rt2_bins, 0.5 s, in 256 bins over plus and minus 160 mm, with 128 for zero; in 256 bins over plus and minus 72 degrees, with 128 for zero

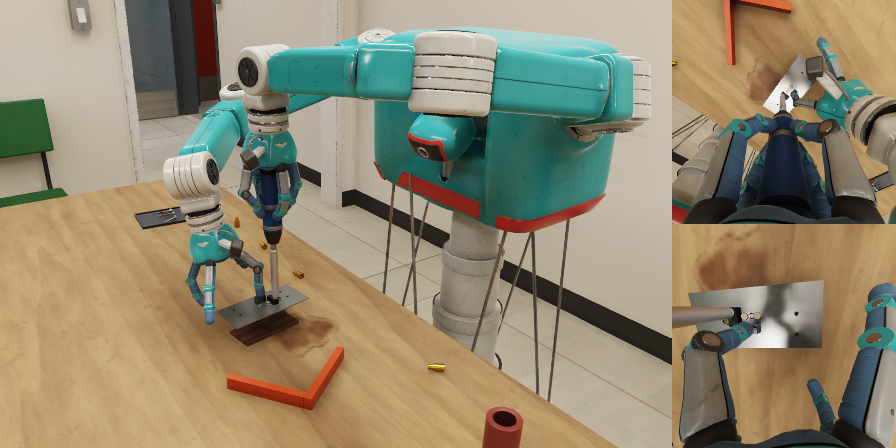R 514 -55 815, -17 16 -97, 73 -64 -23, 87, tips 0 -51 122, 96 0 108, 0 50 123, -96 0 108. L 456 -8 974, 0 -1 -100, 100 -1 0, 23, tips 0 17 123, 19 0 122, 0 -20 122, -18 0 123. Base. Camera 860 783 1315, -51 -77 -38, -83 55 1

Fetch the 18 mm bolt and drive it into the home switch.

0 128 128 127 128 128 128 82 128 128 129 128 128 128 128 128 128 128 128 128 128 129 138 128 128 128 237 128 128 128 128 128 128 128 128 128 128 128 128 128 128 128
